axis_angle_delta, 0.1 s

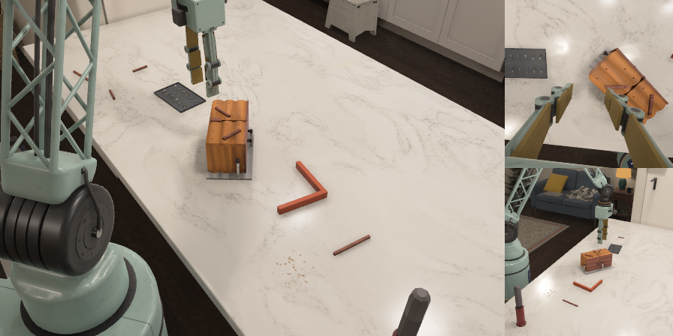R 651 -14 174, 1 -1 -100, -64 -77 0, 67. Base. Camera -384 -426 822, 73 20 -65, 26 -97 0

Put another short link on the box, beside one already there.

position: 2.4 4.3 0.1; rotation: 0.10 -0.06 -0.99 6.0
base: 0.0 0.0 0.0
